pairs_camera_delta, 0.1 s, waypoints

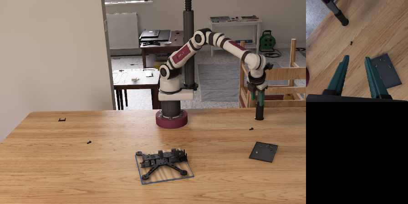R 462 -8 1555, 24 61 76, 58 54 -61, 36. Camera 830, -6 -92 -38

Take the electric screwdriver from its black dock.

position x=+71 y=-71 z=+110 rotation rx=-17.4 ry=-15.4 rz=+6.6 grip=+4
